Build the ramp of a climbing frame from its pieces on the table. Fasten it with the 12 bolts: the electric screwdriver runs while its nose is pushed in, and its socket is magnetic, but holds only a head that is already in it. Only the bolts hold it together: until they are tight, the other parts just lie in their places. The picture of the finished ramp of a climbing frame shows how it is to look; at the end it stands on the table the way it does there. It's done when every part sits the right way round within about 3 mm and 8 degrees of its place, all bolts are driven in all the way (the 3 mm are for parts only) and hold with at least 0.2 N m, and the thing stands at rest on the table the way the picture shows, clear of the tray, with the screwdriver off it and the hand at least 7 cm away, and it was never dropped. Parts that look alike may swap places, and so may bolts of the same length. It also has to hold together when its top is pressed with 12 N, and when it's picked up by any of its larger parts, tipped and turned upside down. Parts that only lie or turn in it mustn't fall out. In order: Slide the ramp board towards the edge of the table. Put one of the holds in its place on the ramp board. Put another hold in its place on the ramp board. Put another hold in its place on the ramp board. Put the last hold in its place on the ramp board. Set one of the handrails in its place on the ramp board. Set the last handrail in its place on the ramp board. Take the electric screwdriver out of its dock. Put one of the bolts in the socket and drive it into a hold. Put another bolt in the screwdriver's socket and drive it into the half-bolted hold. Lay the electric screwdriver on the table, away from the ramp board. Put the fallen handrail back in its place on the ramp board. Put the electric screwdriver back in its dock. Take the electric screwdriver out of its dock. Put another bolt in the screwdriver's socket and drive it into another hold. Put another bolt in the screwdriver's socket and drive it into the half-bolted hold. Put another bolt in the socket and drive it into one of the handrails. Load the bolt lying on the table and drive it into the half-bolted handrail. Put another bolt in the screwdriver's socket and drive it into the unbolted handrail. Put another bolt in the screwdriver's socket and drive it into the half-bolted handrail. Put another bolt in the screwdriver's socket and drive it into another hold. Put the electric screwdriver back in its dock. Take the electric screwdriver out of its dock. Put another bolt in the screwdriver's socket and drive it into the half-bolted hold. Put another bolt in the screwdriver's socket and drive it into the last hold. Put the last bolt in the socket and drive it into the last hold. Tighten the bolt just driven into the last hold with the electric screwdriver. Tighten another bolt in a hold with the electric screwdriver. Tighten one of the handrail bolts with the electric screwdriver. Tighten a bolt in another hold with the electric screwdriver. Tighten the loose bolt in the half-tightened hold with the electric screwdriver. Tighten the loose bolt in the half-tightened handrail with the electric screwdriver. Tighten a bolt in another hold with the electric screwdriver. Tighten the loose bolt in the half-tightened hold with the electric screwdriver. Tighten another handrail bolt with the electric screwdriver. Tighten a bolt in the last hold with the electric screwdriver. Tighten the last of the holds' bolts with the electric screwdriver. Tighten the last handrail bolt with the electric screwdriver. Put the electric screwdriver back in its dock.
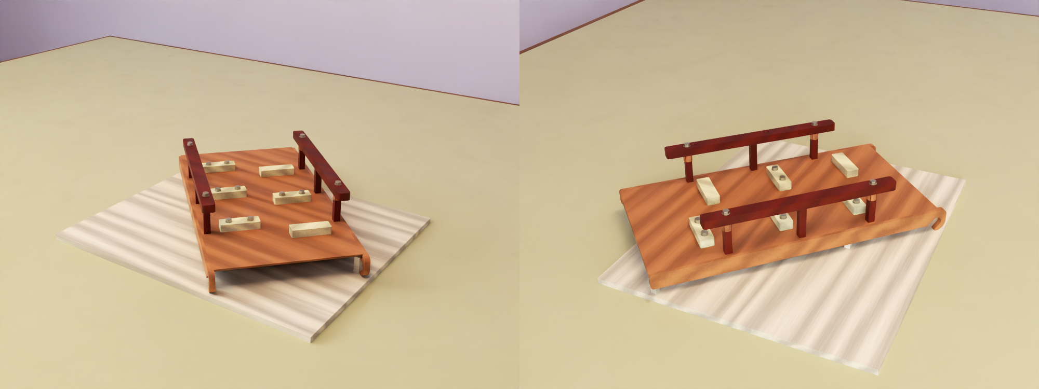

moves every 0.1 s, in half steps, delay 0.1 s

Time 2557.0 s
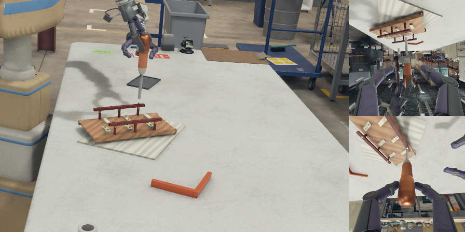C521 R485613707545589495514499599029t500477645i500522645e423529672 L482631738511531406599500511059t500539646i500462646e460576848

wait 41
R497496494
R496496491504500499500
R494498477514500497500
R491500461524500497500
